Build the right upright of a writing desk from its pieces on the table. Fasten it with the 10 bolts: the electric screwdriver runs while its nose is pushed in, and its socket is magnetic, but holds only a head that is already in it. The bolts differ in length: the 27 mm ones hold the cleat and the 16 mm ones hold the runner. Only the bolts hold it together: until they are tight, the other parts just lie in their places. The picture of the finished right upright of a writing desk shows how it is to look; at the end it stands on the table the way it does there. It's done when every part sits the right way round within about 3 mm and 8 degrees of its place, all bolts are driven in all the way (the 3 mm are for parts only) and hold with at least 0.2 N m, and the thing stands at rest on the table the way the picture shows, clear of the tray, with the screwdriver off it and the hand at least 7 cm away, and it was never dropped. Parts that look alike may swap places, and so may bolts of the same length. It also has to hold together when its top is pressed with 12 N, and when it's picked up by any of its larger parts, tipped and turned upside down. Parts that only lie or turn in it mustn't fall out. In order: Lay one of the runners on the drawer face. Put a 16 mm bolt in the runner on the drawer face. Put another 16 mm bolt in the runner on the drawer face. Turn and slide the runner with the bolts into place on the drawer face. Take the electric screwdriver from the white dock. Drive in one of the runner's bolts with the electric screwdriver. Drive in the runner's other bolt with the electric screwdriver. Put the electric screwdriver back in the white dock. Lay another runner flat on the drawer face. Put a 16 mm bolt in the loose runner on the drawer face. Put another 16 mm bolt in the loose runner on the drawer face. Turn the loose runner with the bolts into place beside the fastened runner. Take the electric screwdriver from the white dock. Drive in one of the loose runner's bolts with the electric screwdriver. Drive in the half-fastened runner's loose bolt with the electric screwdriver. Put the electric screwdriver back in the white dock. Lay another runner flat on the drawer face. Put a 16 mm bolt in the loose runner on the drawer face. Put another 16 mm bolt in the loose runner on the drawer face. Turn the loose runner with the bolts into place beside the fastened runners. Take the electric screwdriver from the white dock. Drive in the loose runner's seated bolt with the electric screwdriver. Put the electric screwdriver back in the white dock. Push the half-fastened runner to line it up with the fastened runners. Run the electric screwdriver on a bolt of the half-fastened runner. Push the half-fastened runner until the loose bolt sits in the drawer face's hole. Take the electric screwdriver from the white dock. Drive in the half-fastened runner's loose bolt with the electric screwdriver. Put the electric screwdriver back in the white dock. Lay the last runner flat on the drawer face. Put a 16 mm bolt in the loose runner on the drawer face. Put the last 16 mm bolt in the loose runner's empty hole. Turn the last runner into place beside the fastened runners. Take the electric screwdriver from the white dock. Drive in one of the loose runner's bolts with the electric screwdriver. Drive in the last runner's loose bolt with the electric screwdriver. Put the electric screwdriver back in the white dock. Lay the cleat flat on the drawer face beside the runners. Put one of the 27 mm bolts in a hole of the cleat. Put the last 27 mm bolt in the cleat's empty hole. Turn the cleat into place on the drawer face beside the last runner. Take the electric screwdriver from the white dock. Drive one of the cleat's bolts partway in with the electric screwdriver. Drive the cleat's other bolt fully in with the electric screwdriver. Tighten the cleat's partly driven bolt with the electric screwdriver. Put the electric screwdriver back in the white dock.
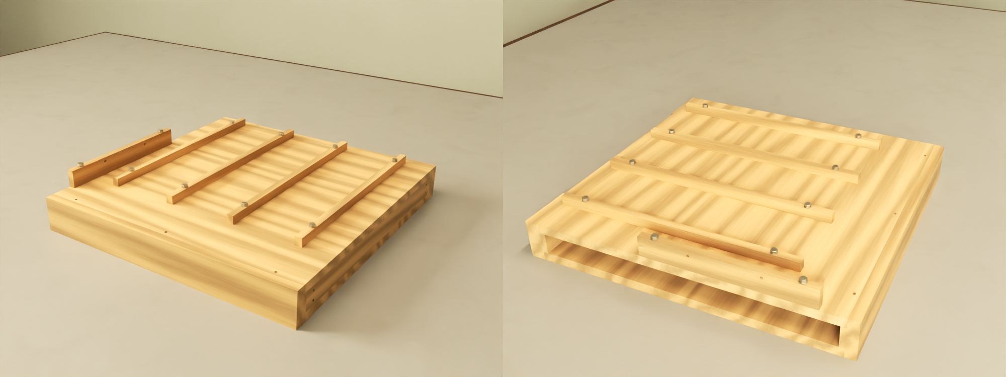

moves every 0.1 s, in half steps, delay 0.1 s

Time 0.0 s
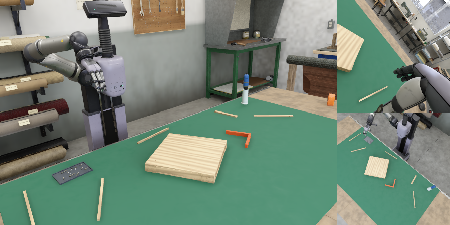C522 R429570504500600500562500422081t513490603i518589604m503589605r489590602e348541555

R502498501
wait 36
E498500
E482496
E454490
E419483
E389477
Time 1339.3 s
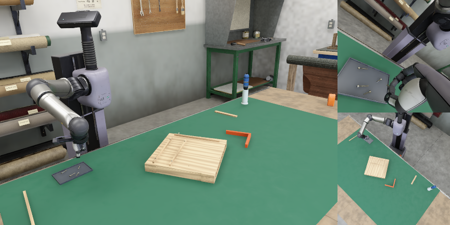C522 R400642492490599496473501596000t515534590i516545591m505537557r491535551e362573517

R525500483500536494500
R525500485498538494500
R525498485498538494500
R526498487498536494500
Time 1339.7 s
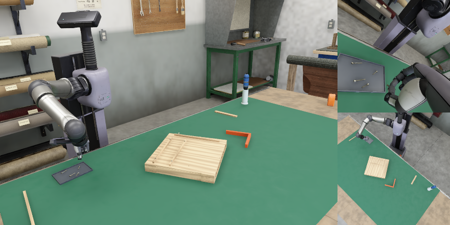C522 R404643490492600498493501600000t515534590i516545591m505537557r491535551e364574517

R526498487498536494500
R524498488498536494500
R523498486498538494500
R523496486498538494500
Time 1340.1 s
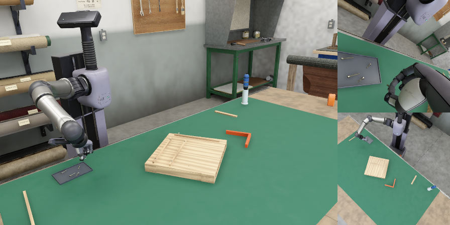C522 R408643488495600499513502599000t515534590i516545591m505537557r491535551e364575516

R525496485498538494500
R525496485498536494500t499502499
R523496486498536494500
R523496486498536494500
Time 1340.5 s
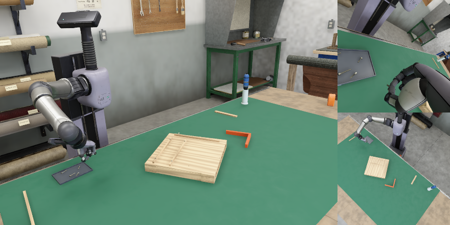C522 R412642485498600499533502594000t515534590i516545591m505537557r491535551e364576516

R523498486498536494500
R524498488498536492500
R524498488497538495500
R524498488497538495500
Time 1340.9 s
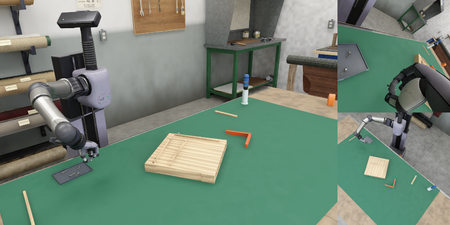C522 R416642483501600499551501586000t514534590i516545591m505537557r491535551e363576516

R526498487497538495500
R526498487497536495500t501501499
R526498487497536495500
R524498488495536495500
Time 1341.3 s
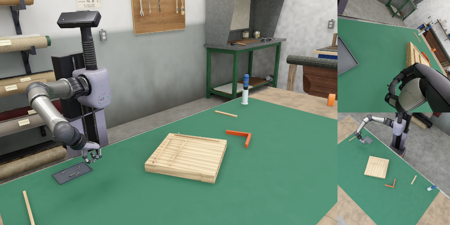C522 R420642480503600496567501574000t514534590i516545591m505537557r491535551e361576517

R524498488495536497500e482502503
R524496488495536497500
R526496487495538497500
R526498487493538498500
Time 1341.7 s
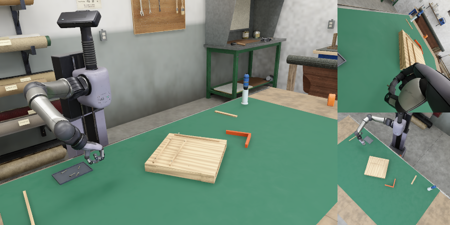C522 R423642478503600493581501559000t515534590i516545591m505537557r491535551e358576517

R526498487493536498500
R526498487493536498500
R525498485495536497500
R526498487495536497500
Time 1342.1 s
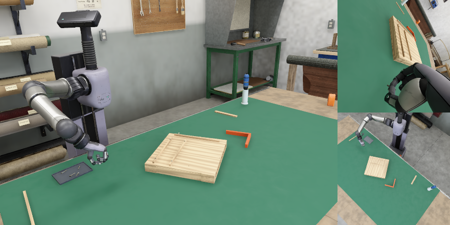C522 R427642475503599490591502542000t515534590i516545591m505537557r491535551e357575517

R525498485493536498500
R526498487493538498500
R526498487493538496500
R526498487493536496500
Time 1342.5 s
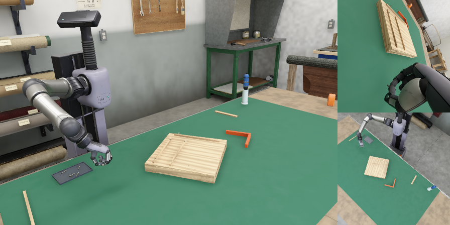C522 R431642473501599486597502522000t515534590i516545591m505537557r491535551e358573518

R526498487493536498500
R526498487495536497500
R526498487496536499500
R524498488494538500500
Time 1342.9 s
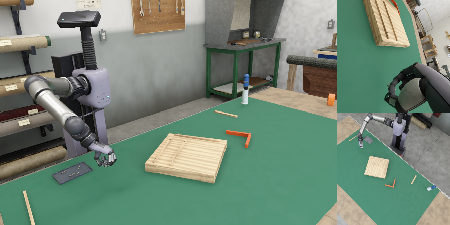C522 R435642470500599483600501503000t515534590i516545591m505537557r491535551e360569518

R524498488494538502500
R526496487494538502500
R527496487494536502500
R527498487494536502500
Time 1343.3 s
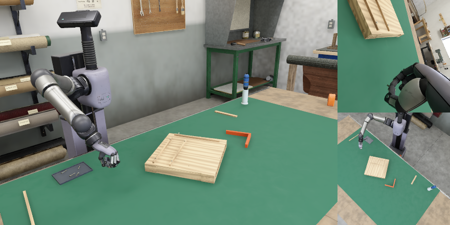C522 R439642468495598481598501482000t515534590i516545591m505537557r491535551e367563520

R527498487492536502500
R526498487493536504500
R526498487493536504500
R526496487495536503500
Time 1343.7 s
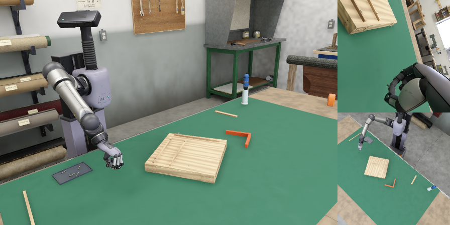C522 R443642465490597479593502463000t515534590i516545591m505537557r491535551e379558524

R526496487494538502500
R526496487494538502500
R527496487492538502500
R527498487495536503500
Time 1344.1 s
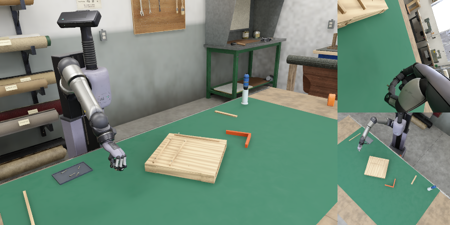C522 R447642463485597480583502445000t515534590i516545591m505537557r491535551e394555529

R527496487495536503500
R526498487495534503500
R526498487492534502500
R522498490494528502500
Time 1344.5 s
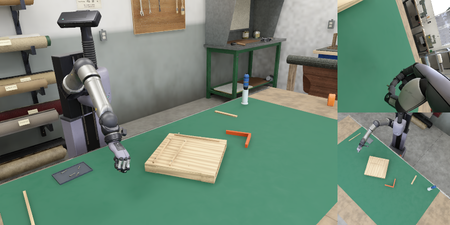C522 R451642460479596481571502430000t515534590i516545591m505537557r491535551e407557536

hold
hold
hold
hold
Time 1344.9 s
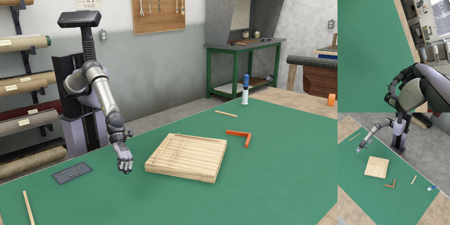C522 R453642459477595481564500423000t515534590i516545591m505537557r491535551e415561539

hold
hold
B500501502
B502504512
B504511528
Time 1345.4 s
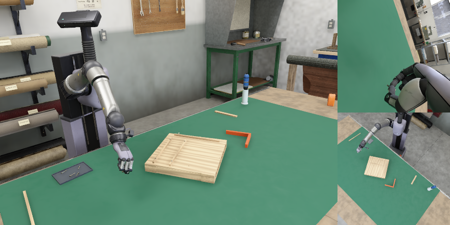C522 R454642460477595481564500423000t515534590i516545591m505537557r491535551e415561540

B506518545
B507522556
B508523560
B507521556
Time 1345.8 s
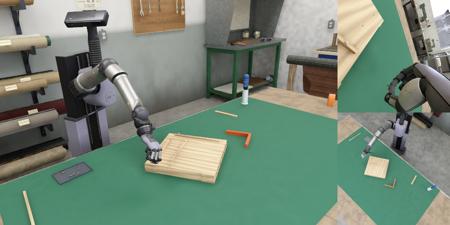C522 R484642477479595478574500433000t515534590i516545591m505537557r491535551e431561549

B506517544
B504510527
B502504513
B503505516
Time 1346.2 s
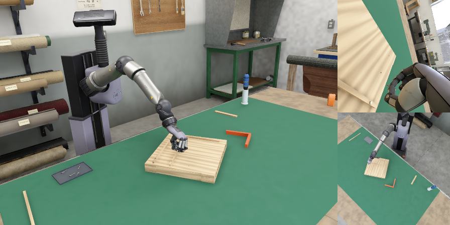C522 R506642494482595475581500442000t515534590i516545591m505537557r491535551e447561561

B507511531
B511517548
B514520558
B514521560
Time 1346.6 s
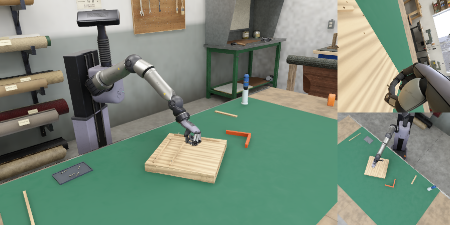C522 R525642510485595474587500451000t515534590i516545591m505537557r491535551e458561569

B512518554
B509514541
B505508523
hold
